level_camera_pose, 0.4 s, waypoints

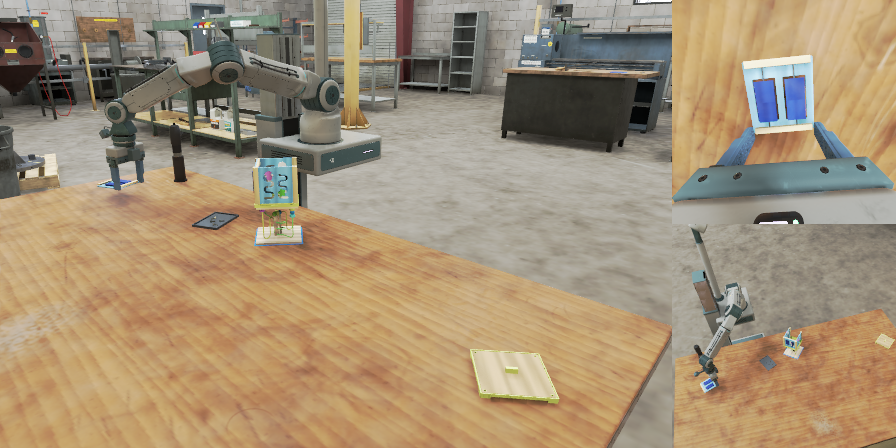R -656 420 1506, -4 100 2, 40 0 92, 85. Base. Camera 1231, 0 35 94, 100 0 0
R336605626496600502540500592085 B500500500

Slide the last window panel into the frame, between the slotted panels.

R337563627506600503533495594082
